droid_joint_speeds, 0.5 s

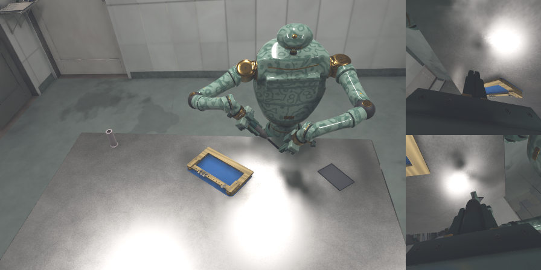R joints 63 62 -35 122 -103 95 139, 446 -191 223, 7 66 -75, -92 34 21, 35. L joints 92 16 -89 87 -93 75 -61, 463 -72 102, -28 -51 -81, 95 -28 -15, 2. Torso joints 232. Base. Camera 1646 -253 1282, -74 -13 -66, -8 99 -11

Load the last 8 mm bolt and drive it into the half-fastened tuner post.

[0.03, 0.02, -0.04, 0.00, 0.02, -0.03, -0.72, 0.77, -0.01, 0.01, 0.01, 0.00, 0.01, 0.00, -0.01, 0.97, 0.000, 0.000, 0.000, 0.000]
